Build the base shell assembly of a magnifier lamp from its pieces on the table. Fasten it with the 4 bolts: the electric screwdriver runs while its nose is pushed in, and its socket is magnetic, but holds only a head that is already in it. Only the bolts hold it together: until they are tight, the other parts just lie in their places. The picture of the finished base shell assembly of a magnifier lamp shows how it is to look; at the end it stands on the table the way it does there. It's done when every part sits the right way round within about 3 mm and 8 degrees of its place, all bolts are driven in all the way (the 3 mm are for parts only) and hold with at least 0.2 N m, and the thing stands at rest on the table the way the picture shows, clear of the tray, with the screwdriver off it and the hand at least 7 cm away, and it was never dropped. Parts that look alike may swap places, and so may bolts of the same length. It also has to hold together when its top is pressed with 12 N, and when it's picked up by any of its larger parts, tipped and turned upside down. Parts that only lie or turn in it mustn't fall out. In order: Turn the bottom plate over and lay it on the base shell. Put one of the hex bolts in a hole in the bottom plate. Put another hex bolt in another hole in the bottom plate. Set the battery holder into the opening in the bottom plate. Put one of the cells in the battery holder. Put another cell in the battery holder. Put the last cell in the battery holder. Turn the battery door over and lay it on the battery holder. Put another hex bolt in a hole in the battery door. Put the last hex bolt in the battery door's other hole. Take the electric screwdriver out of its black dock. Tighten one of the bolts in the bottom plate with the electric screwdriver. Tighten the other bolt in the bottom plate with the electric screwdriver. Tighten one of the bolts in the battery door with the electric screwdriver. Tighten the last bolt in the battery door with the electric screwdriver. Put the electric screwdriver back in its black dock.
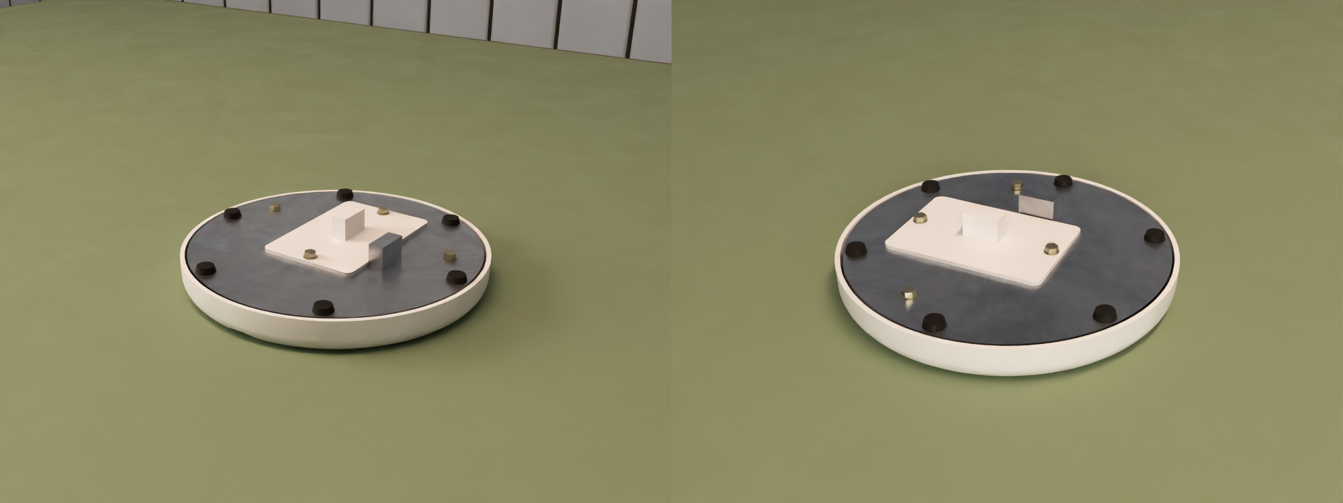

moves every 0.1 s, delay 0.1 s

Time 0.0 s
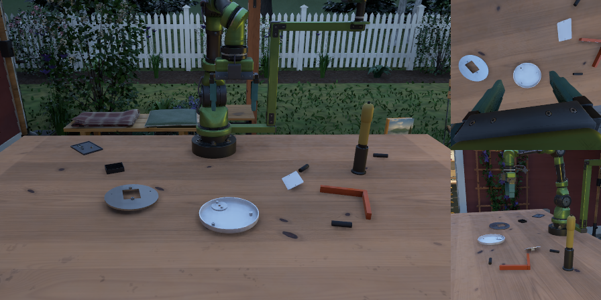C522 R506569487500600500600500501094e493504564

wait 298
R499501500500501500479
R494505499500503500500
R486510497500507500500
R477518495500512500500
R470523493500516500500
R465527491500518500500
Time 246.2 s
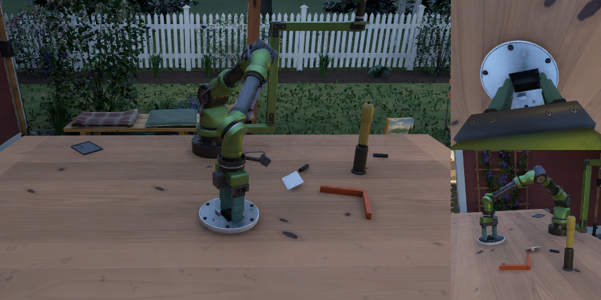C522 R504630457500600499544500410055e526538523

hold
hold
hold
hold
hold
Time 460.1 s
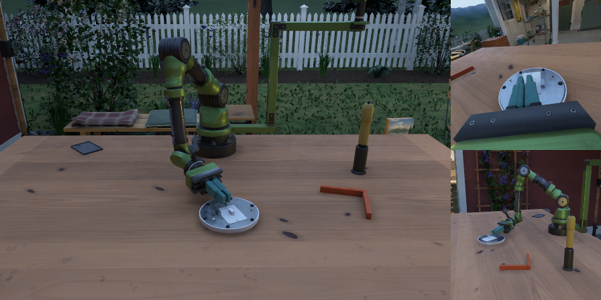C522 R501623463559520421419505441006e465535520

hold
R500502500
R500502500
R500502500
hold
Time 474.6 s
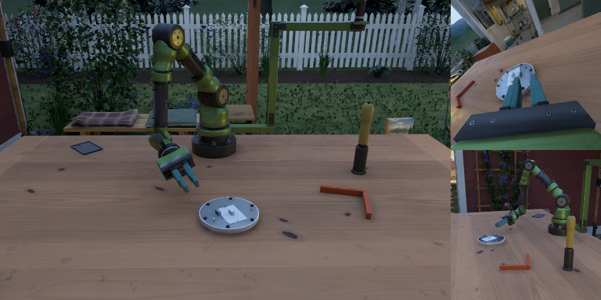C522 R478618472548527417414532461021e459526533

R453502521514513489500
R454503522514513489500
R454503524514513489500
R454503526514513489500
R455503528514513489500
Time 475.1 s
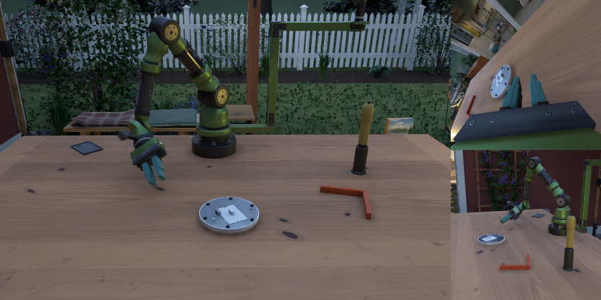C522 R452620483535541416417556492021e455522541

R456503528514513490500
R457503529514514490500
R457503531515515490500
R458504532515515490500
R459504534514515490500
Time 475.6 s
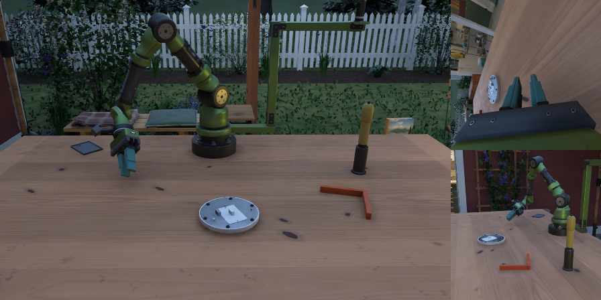C522 R426621500523558422434568532021e453521545

R460504535514515491500
R461503535514516491500
R461503536515517491500
R463503538515517492500
R464502539514517492500
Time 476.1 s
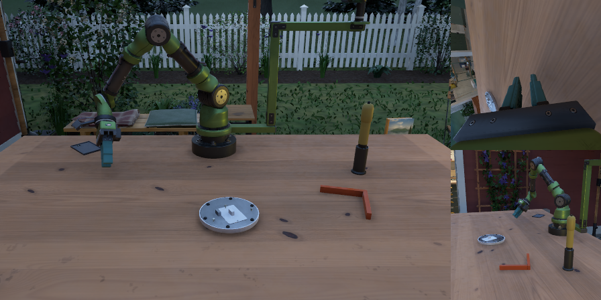C522 R405623519514574434460565565021e449523546

R465503540514518493500
R465503541515519493500
R466502542515519494500
R468502543515520494500
R469502544515520494500
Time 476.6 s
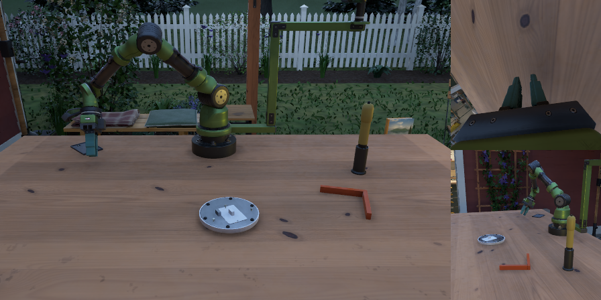C522 R386624541506588453494547588021e442529544

R470501545515520495500
R471501545515521496500
R473500545515521497500
R476500545515520498500
R478500543514519499500e484527499
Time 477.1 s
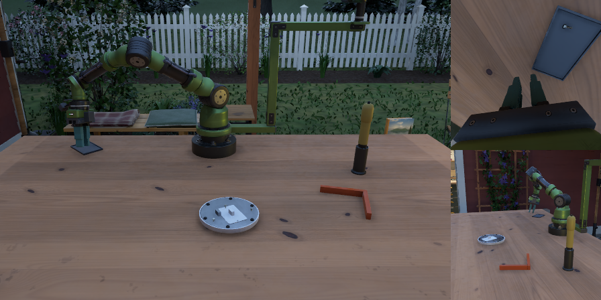C522 R370625565501597478533521592021e433540544

R481500538512517499500e484530498
R484502532510514499500e485531498
R489508523507510500500e488530498
R493513515505507500500e491527497
R496513507
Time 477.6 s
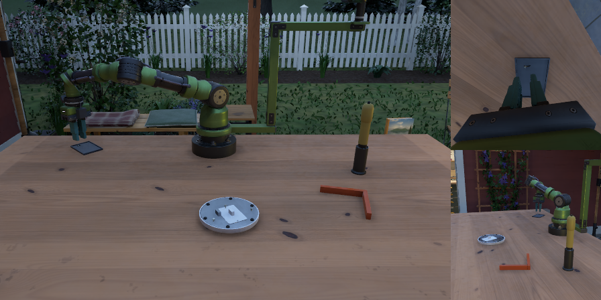C522 R361625583500600497557502582021e425555543

R499511502
R500506500
hold
hold
hold
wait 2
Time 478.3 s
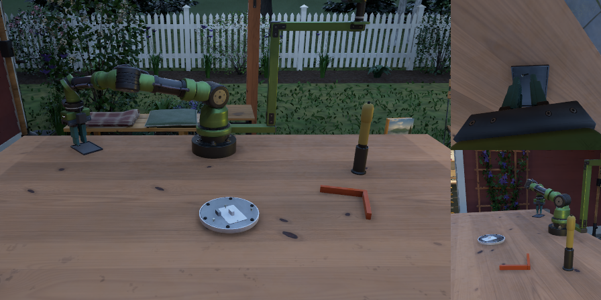C522 R360630585500600500560500580021e424560543

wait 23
R500501500
R500503500
R500505499
R500506500
R500506500
R500504500
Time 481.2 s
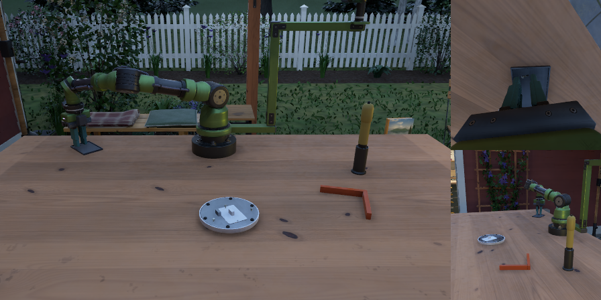C522 R360632585500600500560500580021e424561543

R500503500
R500503500
hold
R500501500
R500501500501500500497
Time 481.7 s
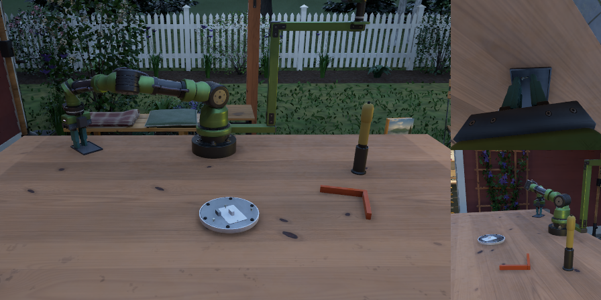C522 R360634585500600500560500580021e423562543

R500500500501500500496
R500500500500500500508
hold
R500500500500500500497
hold
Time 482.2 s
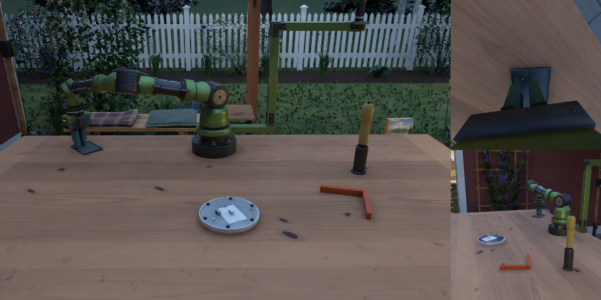C522 R360634585500600500560500580017e423562542

hold
hold
hold
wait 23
R502500500
R507500501
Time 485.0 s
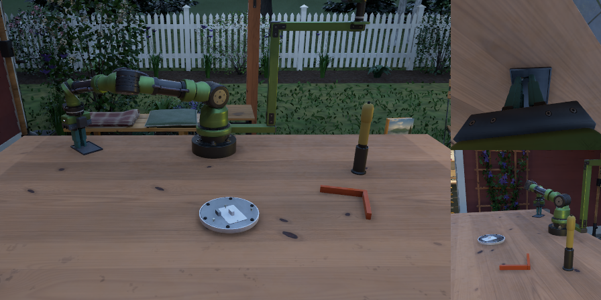C522 R360634585500600501560499580015e423562542

R511500502
R511500502
R508500501500500500506
hold
hold
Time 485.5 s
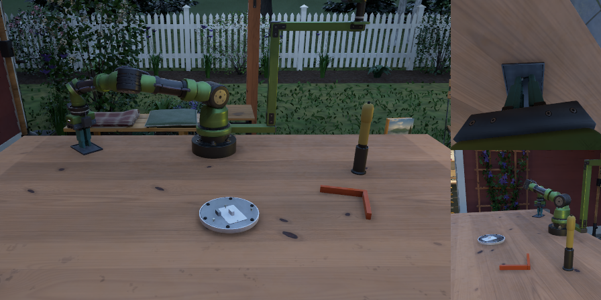C522 R364634586500600501560500580015e425560540

hold
hold
hold
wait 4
R500496500500499500500
R500491500500498500500
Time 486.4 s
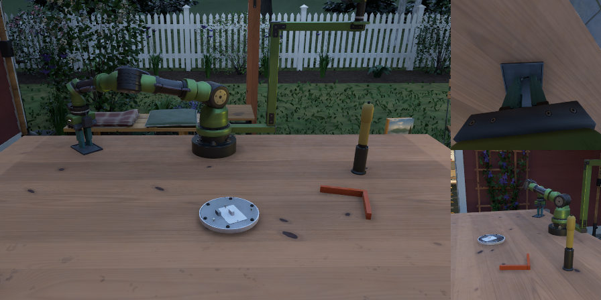C522 R365634586500600501560499580021e425560540

R499490499500493500500
R498495499500485500505
R498499499500475500500
R497500500500466500500
R496499499499459500500
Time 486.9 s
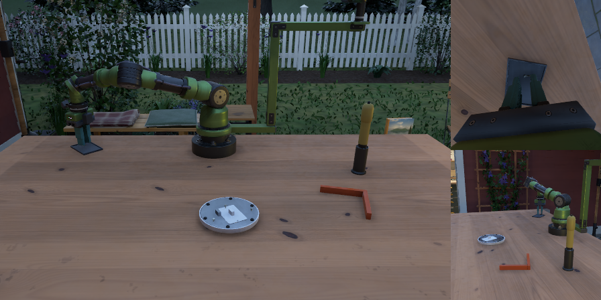C522 R364631586500600501535499594026e426556541

R496499498500455500500
R495499498500455500500e500494506
R495499498500456500500e499500503
R497500499500460500500e498503501
R497499499500464500500e499502501
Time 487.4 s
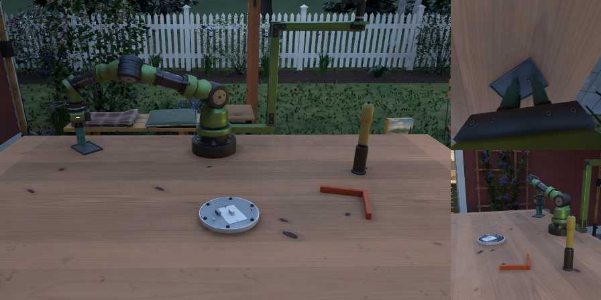C522 R362630585500600500457500590026e425552545

R497499499500470500500e499503500
R498500499500476500500e499504499
R499500499500483500500
R499500500500489500500
R499499500500494500500
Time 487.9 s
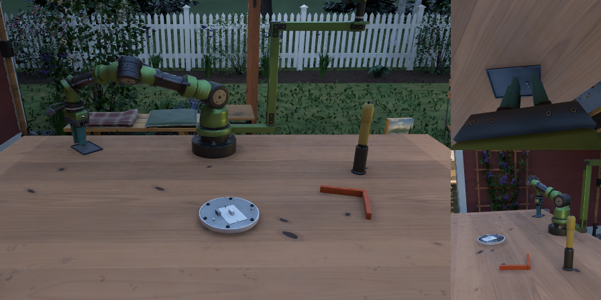C522 R360630584500600500422500562026e425553545

hold
R500500500
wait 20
R500500500500500500497
R500501500500500500508
R500502500
R500503500
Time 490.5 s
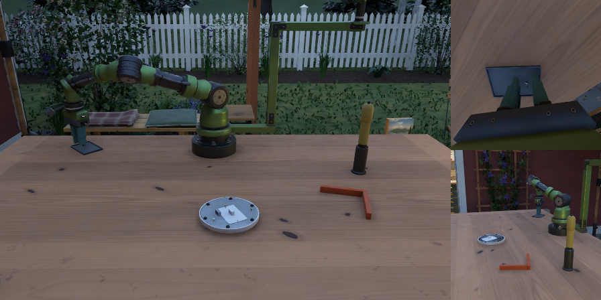C522 R360630585500600500420500560026e425553546

R500503500500500500497
hold
R501502500
R500504500500500500508
R500505500500500500497
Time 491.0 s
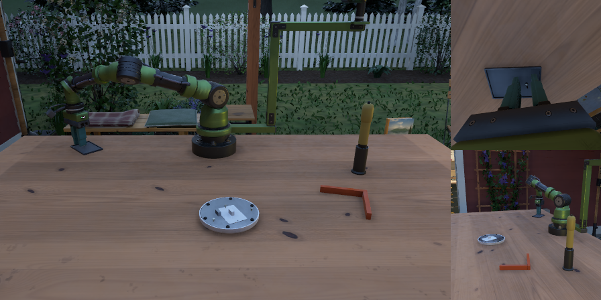C522 R360632585500600500420500560022e425553546

R500505500
R500504500
R500503500
R500501500500500500497
hold
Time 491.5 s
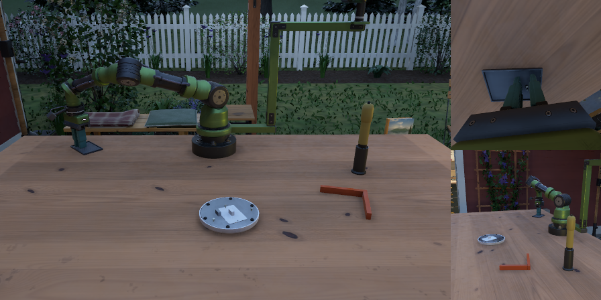C522 R360634584500600500420500560019e424554545

R500500500500500500497
hold
R500500500500500500497
hold
R500500500500500500497
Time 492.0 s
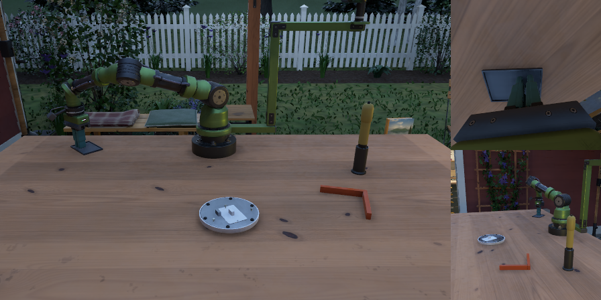C522 R360634584500600500420500560009e424555545

hold
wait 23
R500500500500500500497
R500494499
R501486499500499500500
R505482495501495498505
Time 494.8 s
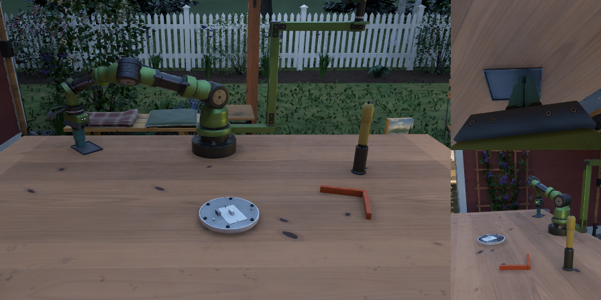C522 R360632584500600500420500560006e425554545

R511484491502490496500
R517490483504483494500
R524496478505476493500
R526500476506473492500
R525501476506474492500
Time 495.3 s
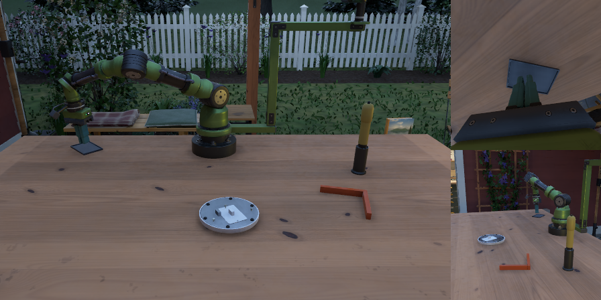C522 R369627576507599508406504534006e431548540

R522501479505477492500
R519500483504481493500e515497484
R515500487503485495500
R512500490503488496500
R512499489503488496500
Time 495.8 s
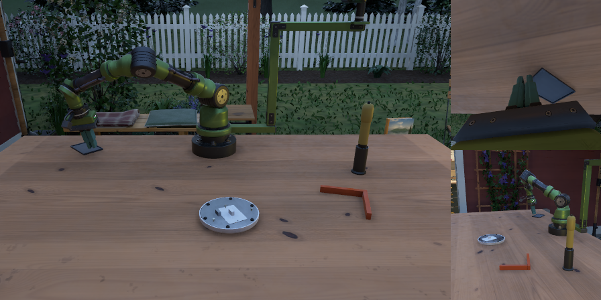C522 R379627567514597520401514499006e439545531

R515499487503485495500
R520499483505479493500
R525499477506473491500
R529499474507469490500
R531498473508467489500
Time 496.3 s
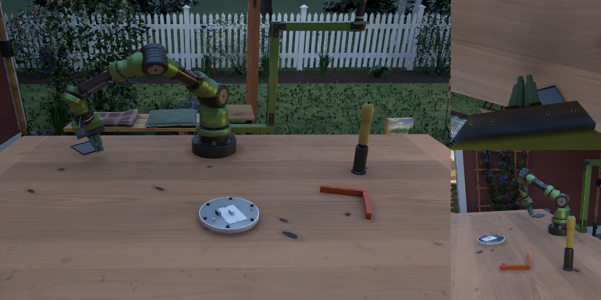C522 R390626558515593534411527464006e449542525

R531498473509467489500
R531497473509467488500
R530497473510467488500
R529498472510467489500
R529498472510467489500
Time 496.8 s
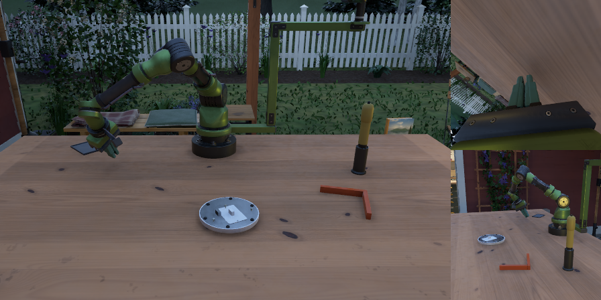C522 R406625543505583556455552427006e468538517

R529497472511467488500
R527496473511469489500
R525497475511471490500
R523498478510475492500
R519498481509478493500
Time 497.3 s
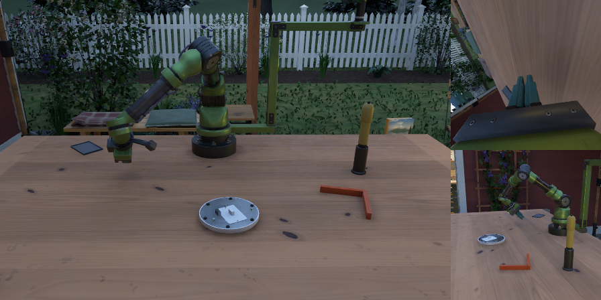C522 R420623529483571568510570429006e486536514

R515498484507483494500e520502499
R512499487506487496500
R510499489505488497500
R510499489505488496500
R513498486507485495500
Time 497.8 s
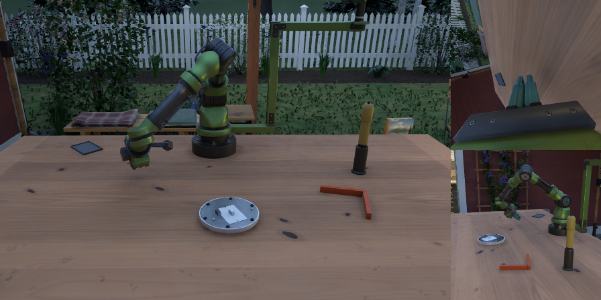C522 R428623521469565569535576445006e496537514

R518498480509480495500
R523497475512475494500
R526497470515471493500
R529497468517469493500
R530497467518469494500
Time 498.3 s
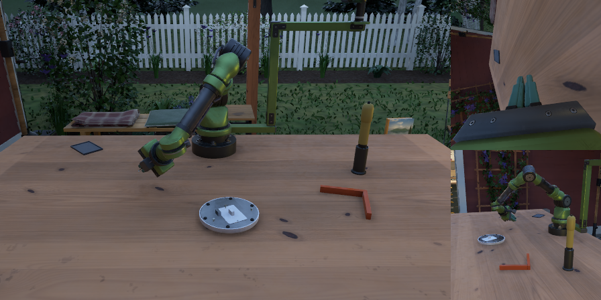C522 R438621510449557565558578477006e507538515

R531496466518469495500
R532497465519469495500
R533497464519469496500
R534497464519469498500
R535496464520469500500
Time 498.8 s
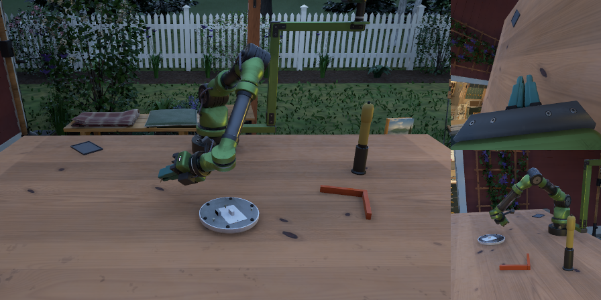C522 R456619490419542541558567545006e521541519

R537497464520470501500
R538497464520470502500
R539497464520470503500
R540497464519470505500
R542498465519471506500
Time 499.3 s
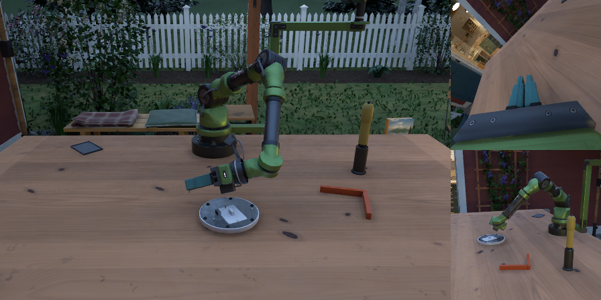C522 R475617473405531508523545586006e534546524

R542498466518472507500
R540498468517473507500
R536498472514476507500
R532499476512479507500
R526501481510483507500
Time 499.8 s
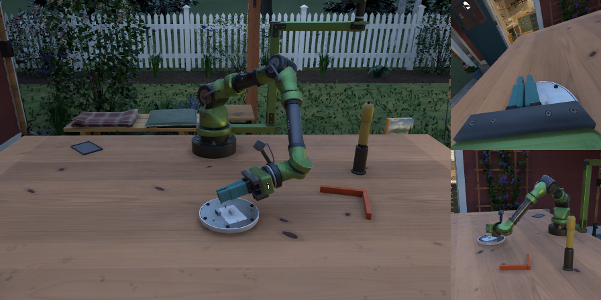C522 R498616454408522466468512594006e542550529

R522503485508486506500
R516508489505490504500
R510513493503494502500
R505514497502497501500
R501512499
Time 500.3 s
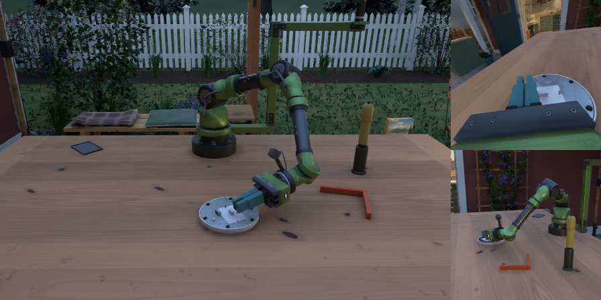C522 R507620448415520451450498587006e546554530

R500508500
hold
hold
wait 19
R500502500
R500503500
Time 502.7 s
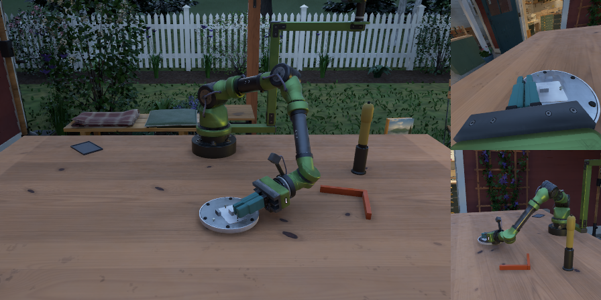C522 R507623448415520451450498587006e546556530

hold
R500502500
hold
R500502500
hold
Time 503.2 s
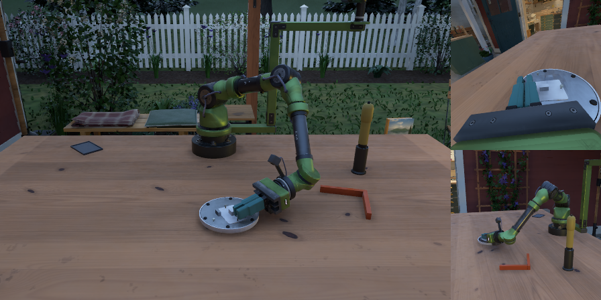C522 R507624448415520451450498587006e546557529

R500501500
hold
hold
hold
hold
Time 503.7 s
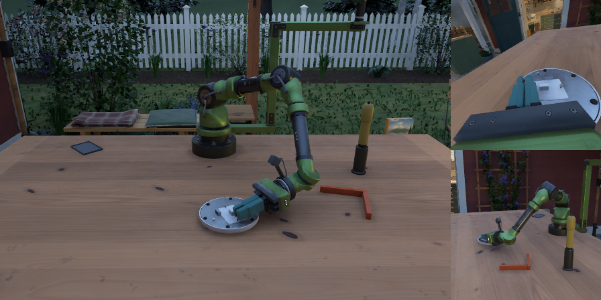C522 R507624448415520451450498587006e546557529

hold
hold
hold
hold
hold
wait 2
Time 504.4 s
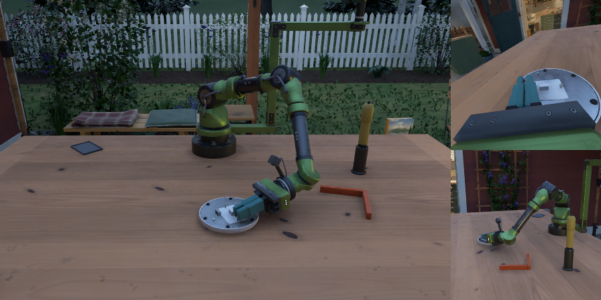C522 R507624448415520451450498587006e546557529

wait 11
R500500501
R500501501
R500502501
R500503500
R500503500
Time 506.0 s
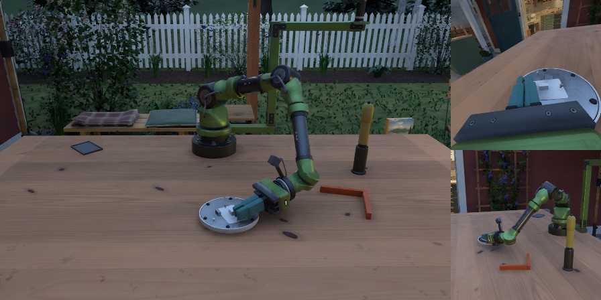C522 R507625448415520451450498587006e546557529

R500503500
hold
R500501500
hold
hold
